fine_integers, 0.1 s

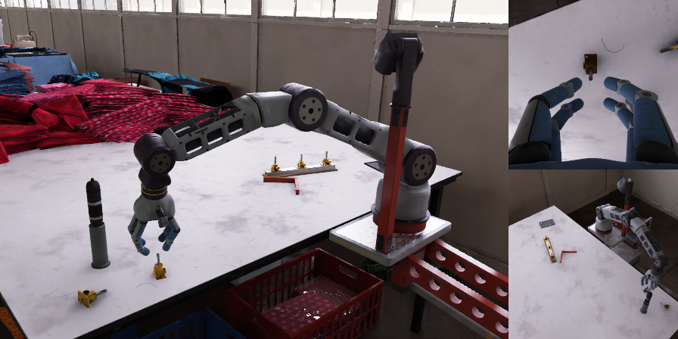R 563 712 82, 21 -6 -98, 25 97 0, 32, tips 18 -24 147, 18 24 146, -18 24 147, -18 -24 146. Base. Camera -364 1212 635, 70 -63 -33, -66 -75 2
56319,71199,8168,3612,29039,-459,3151,1849,-2362,14659,1842,2388,14637,-1842,2397,14658,-1842,-2398,14640,0,0,0

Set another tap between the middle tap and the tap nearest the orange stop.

56324,71058,7868,3617,29038,-460,3182,1849,-2370,14658,1842,2441,14674,-1842,2434,14663,-1842,-2429,14648,-2,-9,-2
